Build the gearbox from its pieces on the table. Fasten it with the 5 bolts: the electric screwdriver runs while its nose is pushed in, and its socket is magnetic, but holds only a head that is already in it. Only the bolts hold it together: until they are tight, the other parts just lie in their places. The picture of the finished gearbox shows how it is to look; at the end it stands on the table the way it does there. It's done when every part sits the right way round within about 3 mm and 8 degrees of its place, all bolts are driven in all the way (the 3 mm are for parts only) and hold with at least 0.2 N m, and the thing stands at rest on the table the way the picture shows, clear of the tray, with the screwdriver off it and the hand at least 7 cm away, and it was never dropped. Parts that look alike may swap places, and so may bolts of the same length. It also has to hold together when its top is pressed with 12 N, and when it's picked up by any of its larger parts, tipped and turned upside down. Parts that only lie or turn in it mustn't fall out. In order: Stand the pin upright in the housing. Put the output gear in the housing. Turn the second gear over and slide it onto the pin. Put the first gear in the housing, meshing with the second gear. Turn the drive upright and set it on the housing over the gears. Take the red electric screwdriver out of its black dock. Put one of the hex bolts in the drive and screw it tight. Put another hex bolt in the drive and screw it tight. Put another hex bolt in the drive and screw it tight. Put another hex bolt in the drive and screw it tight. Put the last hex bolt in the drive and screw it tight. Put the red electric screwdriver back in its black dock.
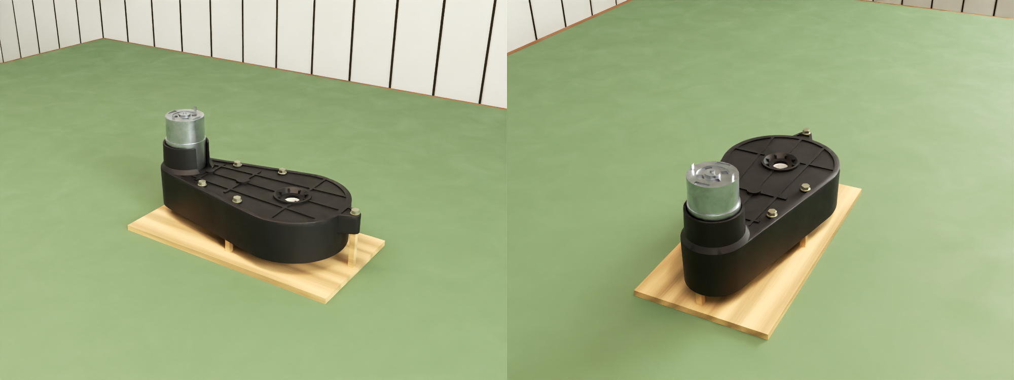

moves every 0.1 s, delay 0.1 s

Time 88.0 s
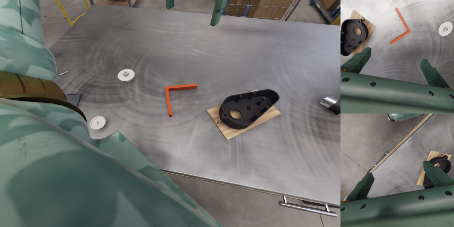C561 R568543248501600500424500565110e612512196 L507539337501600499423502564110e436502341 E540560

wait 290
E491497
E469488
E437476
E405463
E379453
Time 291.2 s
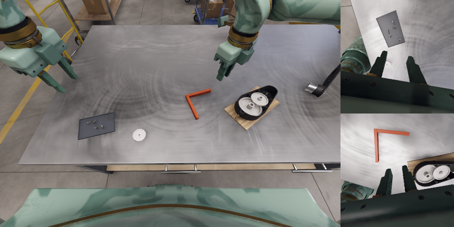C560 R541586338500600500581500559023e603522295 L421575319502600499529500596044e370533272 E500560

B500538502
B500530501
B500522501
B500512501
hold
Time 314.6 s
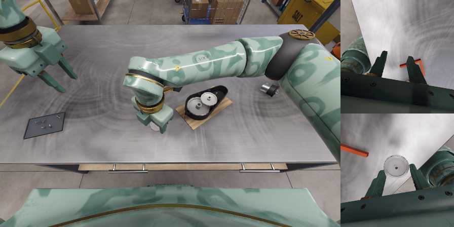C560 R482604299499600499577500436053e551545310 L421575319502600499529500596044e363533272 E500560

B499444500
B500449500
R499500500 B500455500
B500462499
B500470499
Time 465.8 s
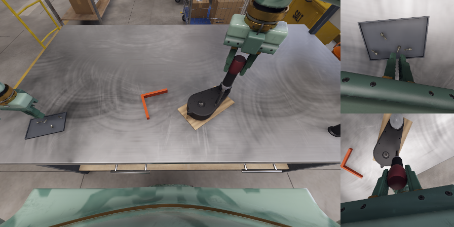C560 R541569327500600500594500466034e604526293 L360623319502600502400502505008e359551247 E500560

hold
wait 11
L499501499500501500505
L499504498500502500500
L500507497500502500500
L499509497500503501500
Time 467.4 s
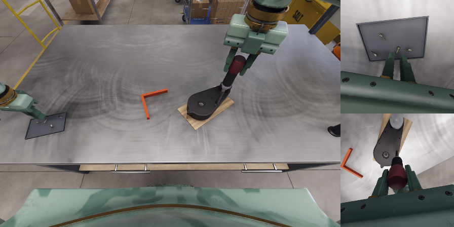C560 R541569327500600500594500466034e604526293 L359625318502600502400502507013e359551247 E500560

L499510497500504501500
L500509497500503500500
L500508497
L500506498500501500500
L501503499
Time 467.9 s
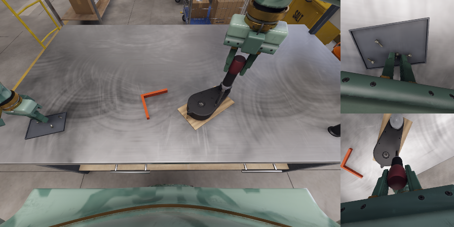C560 R541569327500600500594500466034e604526293 L359630317501600501401501511013e359553247 E500560

hold
hold
L500500500500500500494
hold
hold
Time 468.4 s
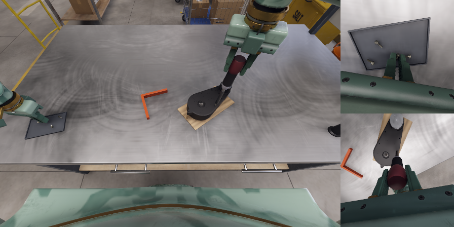C560 R541569327500600500594500466034e604526293 L359630317501600501401501512008e360553247 E500560

L500499499
hold
L501500498
L503500497
hold
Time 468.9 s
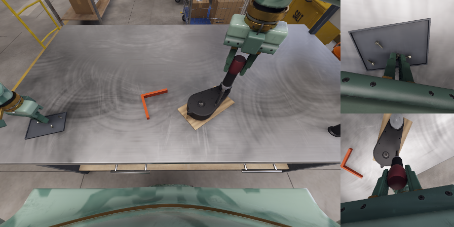C560 R541569327500600500594500466034e604526293 L359630317501600501401501512008e359553247 E500560

L500500499500500500504
hold
hold
hold
hold
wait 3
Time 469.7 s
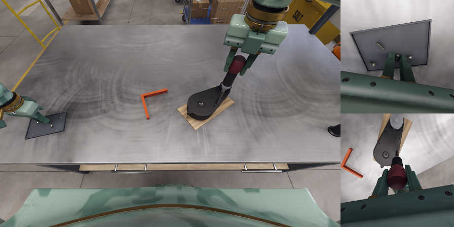C560 R541569327500600500594500466034e604526293 L360630316501600501401501512012e359553246 E500560

hold
hold
hold
hold
hold
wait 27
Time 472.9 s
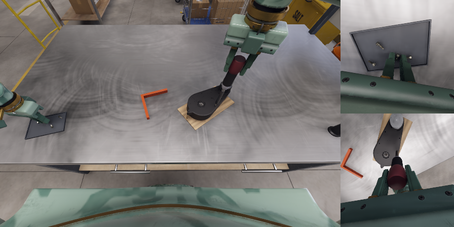C560 R541569327500600500594500466034e604526293 L360630316501600501401501512012e359553246 E500560

hold
hold
hold
hold
hold
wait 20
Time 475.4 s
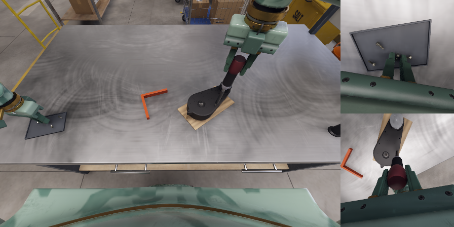C560 R541569327500600500594500466034e604526293 L360630316501600501401501512012e359553246 E500560

hold
hold
hold
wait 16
R500500499 L501499500
L501499501
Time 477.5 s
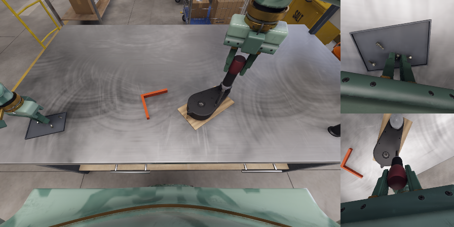C560 R541569327500600500594500466034e604526293 L360630316501600501401501512012e359553246 E500560

R501501499 L501499503500501500500
R501502499e500506501 L501499504500502500500
R500503499 L500499503
R500503499 L500499502500501500497
R500501499 L500500502
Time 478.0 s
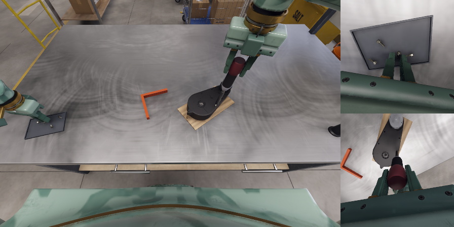C560 R541570326500600500594500466034e605528293 L360630318501600501401501513012e360554247 E500560

R500501499 L500502501
R500502499 L500502500
L500503499
hold
L500502500
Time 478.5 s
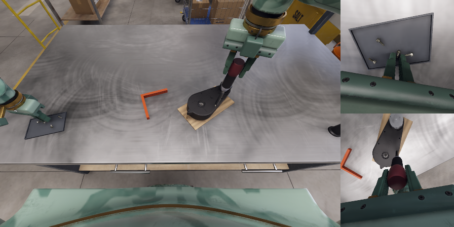C560 R541571326500600500594500466034e605528293 L360631318501600501401501514009e360555248 E500560

hold
hold
L500499499500500500491
hold
L500500500
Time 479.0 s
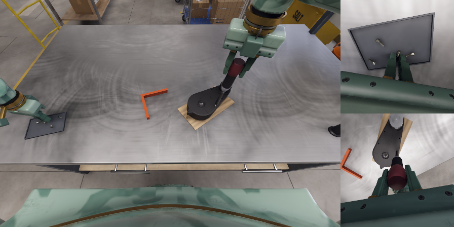C560 R541571326500600500594500466034e605528293 L360631318501600501401501514003e360555248 E500560

hold
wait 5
R499501499
hold
R498501499
R498501499
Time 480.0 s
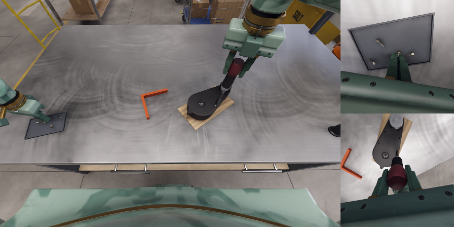C560 R541571326500600500594500466034e604528293 L360631318501600501401501514003e360555248 E500560

hold
R501501499
hold
R501502499
hold
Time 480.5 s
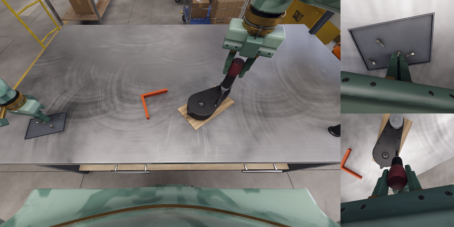C560 R541571326500600500594500466034e604528293 L360631318501600501401501514003e360555248 E500560

R500501499
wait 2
R499502499
R498502500
R498501500
R498501500
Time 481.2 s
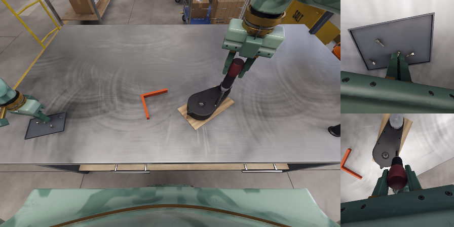C560 R541571326500600500594500466034e604528293 L360631318501600501401501514003e360555248 E500560

R499502499
R501501499
hold
hold
hold
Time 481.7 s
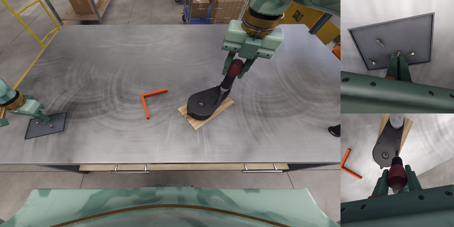C560 R541572326500600500594500466034e604528293 L360631318501600501401501514003e360555248 E500560

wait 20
R500500499
R500502499
R500504499
R500505500499500501500
R500503499
R500503499
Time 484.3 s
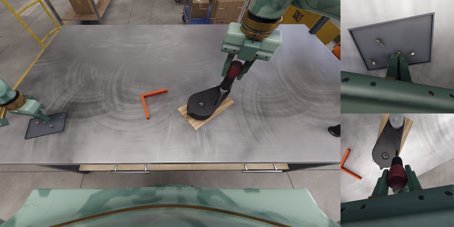C560 R541573326500600500594500465034e604529293 L360631318501600501401501514003e360555248 E500560

hold
hold
hold
R500503499 L500498500501500500509
R500504499 L501495500
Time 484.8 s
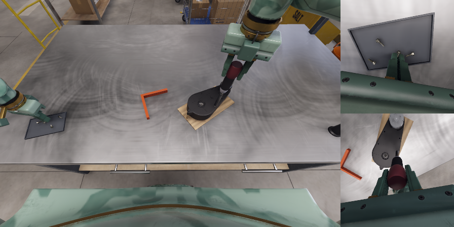C560 R541573326500600500594500465034e605529293 L360631318501600501401501514003e360555248 E500560

L504492499501502499500
L509491499501504498500
R500504499 L516490500502505497500
L523490501504508496500
L529492500506511495500
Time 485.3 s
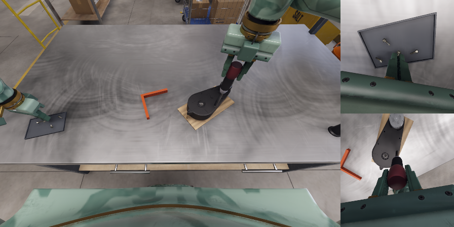C560 R541574326500600500594500466034e605530293 L364627318504600504402503519003e359552246 E500560

L534494500507513495500
R500504499 L538495500508514494500
L540495501508515494500
L541496501509516495500
R500504499 L541496501510515495500
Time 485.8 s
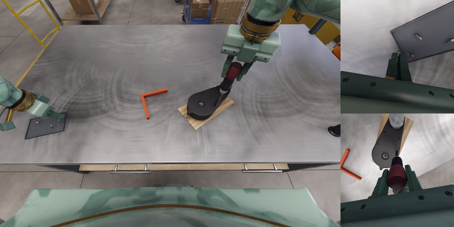C560 R541574326500600500594500466034e605530293 L383624319515598515410507543003e358548243 E500560

L541495500510515495500
L542496500510515496500
R499504499 L542496499511514496500
L542495499511514496500
R500504499 L541495499511514497500
